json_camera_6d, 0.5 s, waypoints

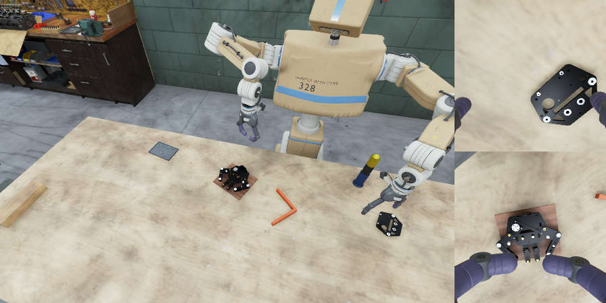R 89 -60 951, 4 68 74, 60 57 -56, 21, tips 0 -19 130, 0 19 131. L 606 227 874, 5 68 74, 98 -16 9, 118, tips 0 68 146, 0 -67 147. Base. Camera 916, -5 -68 -73
{"right": {"position": [0.089, -0.060, 0.951], "rotation": [0.795, -0.468, 0.384, 0.604, 0.568, -0.558], "gripper": 0.021, "thumb": [0.000, -0.019, 0.130], "index": [0.000, 0.019, 0.131]}, "left": {"position": [0.606, 0.227, 0.874], "rotation": [-0.180, -0.719, 0.672, 0.983, -0.163, 0.089], "gripper": 0.118, "thumb": [0.000, 0.068, 0.146], "index": [0.000, -0.067, 0.147]}, "base": [0.000, 0.000, 0.000]}

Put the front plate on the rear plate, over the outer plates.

{"right": {"position": [0.088, -0.059, 0.952], "rotation": [0.795, -0.469, 0.384, 0.605, 0.568, -0.559], "gripper": 0.022, "thumb": [0.000, -0.020, 0.130], "index": [0.000, 0.018, 0.131]}, "left": {"position": [0.606, 0.227, 0.874], "rotation": [-0.180, -0.718, 0.672, 0.982, -0.164, 0.088], "gripper": 0.118, "thumb": [0.000, 0.068, 0.146], "index": [0.000, -0.067, 0.147]}, "base": [0.000, 0.054, 0.000]}
